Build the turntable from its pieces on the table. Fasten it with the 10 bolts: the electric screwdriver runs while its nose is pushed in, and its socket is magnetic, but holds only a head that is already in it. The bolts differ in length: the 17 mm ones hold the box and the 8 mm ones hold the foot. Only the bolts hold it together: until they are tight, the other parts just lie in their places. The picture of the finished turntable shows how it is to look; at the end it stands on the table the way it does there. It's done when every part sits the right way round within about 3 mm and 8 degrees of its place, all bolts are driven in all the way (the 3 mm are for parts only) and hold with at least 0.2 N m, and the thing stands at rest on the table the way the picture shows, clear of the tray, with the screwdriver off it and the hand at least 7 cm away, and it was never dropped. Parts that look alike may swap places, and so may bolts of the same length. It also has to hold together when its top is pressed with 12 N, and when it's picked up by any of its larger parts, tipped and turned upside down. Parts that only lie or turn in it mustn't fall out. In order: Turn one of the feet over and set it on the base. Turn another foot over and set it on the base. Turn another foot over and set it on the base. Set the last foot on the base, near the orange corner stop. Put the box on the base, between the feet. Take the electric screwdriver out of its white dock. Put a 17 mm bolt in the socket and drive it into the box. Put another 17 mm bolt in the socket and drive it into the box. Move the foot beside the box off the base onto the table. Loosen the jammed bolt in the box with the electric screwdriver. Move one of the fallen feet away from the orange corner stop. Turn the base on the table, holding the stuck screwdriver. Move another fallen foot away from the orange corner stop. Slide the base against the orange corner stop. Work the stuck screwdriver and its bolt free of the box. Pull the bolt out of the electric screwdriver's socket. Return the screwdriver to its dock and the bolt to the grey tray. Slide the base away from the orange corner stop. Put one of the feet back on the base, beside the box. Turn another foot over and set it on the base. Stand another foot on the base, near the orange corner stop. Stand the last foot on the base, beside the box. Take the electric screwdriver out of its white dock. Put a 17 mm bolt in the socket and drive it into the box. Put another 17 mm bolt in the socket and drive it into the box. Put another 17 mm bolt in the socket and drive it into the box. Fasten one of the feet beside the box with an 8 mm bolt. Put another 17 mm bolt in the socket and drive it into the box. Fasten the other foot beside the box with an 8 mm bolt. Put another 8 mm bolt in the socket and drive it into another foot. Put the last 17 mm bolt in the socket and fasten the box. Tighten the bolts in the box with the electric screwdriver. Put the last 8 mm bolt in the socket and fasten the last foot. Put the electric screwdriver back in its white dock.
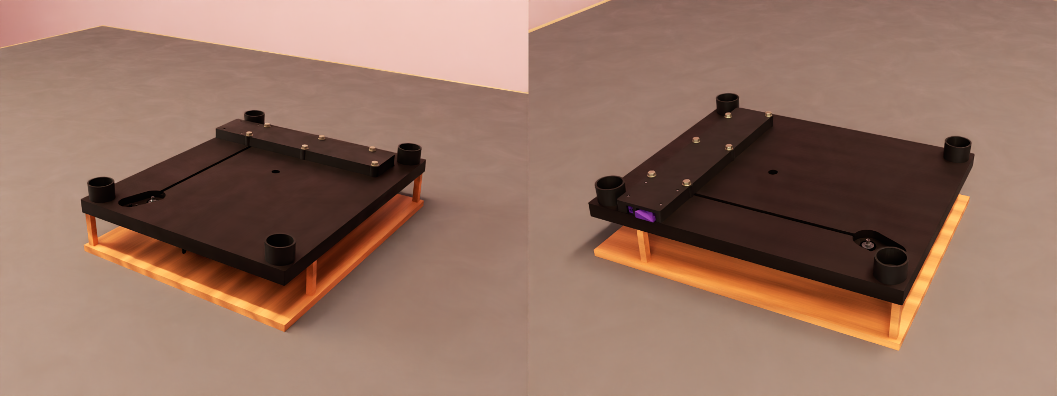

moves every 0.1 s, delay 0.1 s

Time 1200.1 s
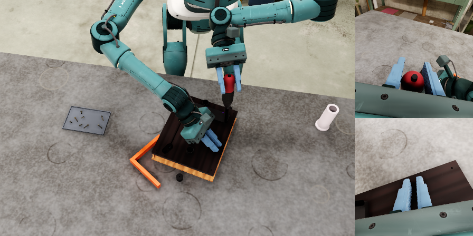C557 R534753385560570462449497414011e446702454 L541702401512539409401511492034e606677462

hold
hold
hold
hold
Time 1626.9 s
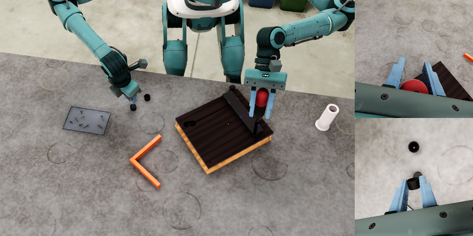C557 R458755436513598513580497441022e408692489 L560712385487564424403509524034e627690468

R480502521500470500500
R483506518500474500500
R489514514501482500500
R494519508501490501500
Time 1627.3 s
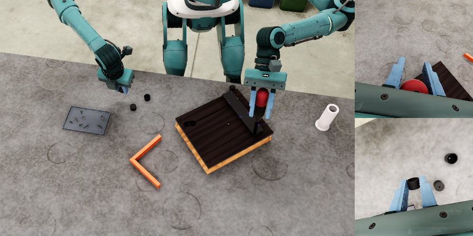C557 R450757444507598517598497478022e405693495 L560712385487564425403509524034e627690468

R497520503
R499516500
R500508500
hold
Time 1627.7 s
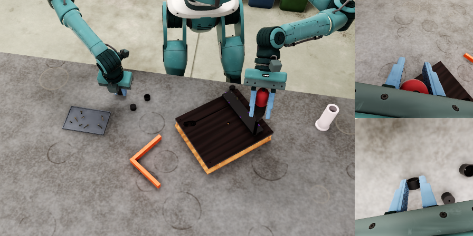C557 R449764446505598518599498484022e405694495 L560712385488564424403509524034e627690468

hold
hold
hold
hold
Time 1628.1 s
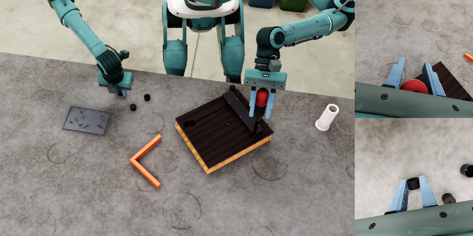C557 R449764446505598518599498483022e405694495 L560712385488564424403509524034e627690468

hold
hold
R500502500
R500505500
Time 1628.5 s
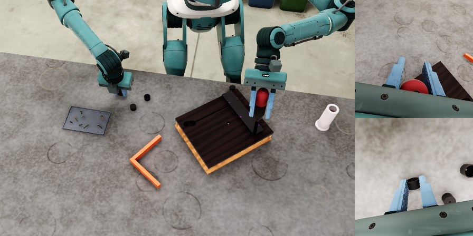C557 R449764446505598518599498483022e405694495 L560712385487564425403509524034e627690468

R500505500
R500503500500500499515
R500502500499500499509
R500501500500500500500
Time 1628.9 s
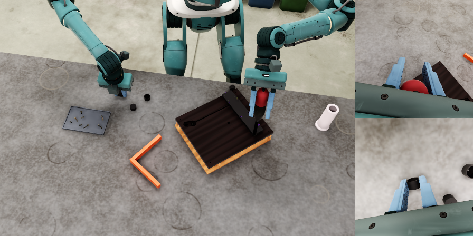C557 R449765446506598518599497483022e405694495 L560712385487564425403509524034e627690468

hold
hold
hold
hold
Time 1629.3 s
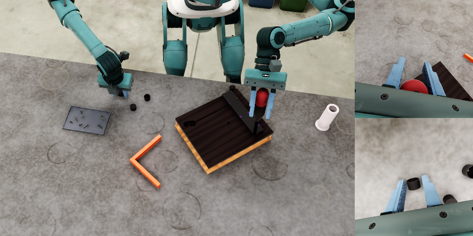C557 R449766446506598518599497483031e405694495 L560712385487564424403509524034e627690468

hold
hold
hold
hold
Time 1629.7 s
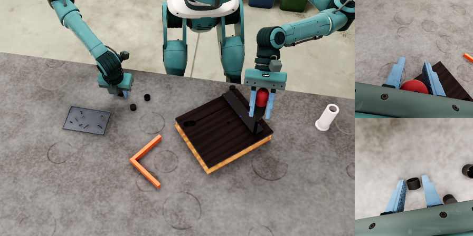C557 R449766446506598518599497483031e405694495 L560712385487564425403509524034e627690468

hold
hold
hold
hold
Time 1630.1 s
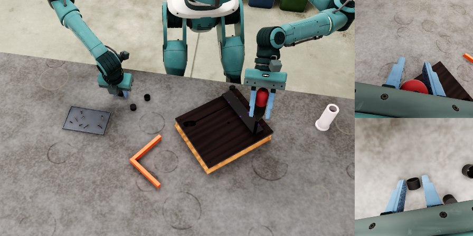C557 R449766446506598518599497483031e405694495 L560712385487564424403509524034e627690468

hold
hold
hold
hold
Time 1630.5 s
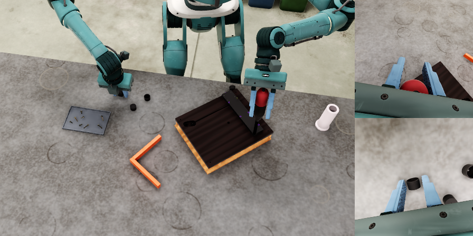C557 R449766446506598518599497483031e405694495 L560712385487564424403509524034e627690468

hold
hold
hold
hold
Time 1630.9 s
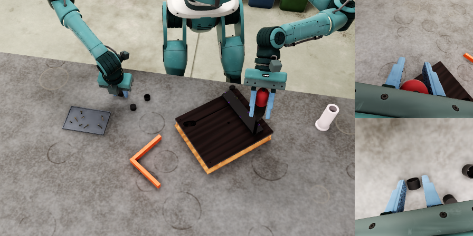C557 R449766446506598518599497483031e405694495 L560712385487565425403509524034e627690468

hold
hold
hold
hold
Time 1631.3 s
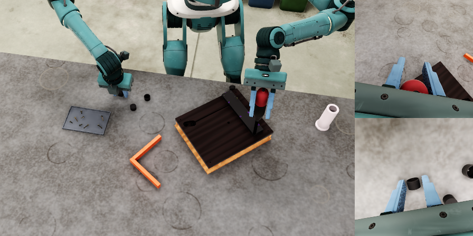C557 R449766446506598518599497483031e405694495 L560712385487564424403509524034e627690468

hold
hold
hold
hold
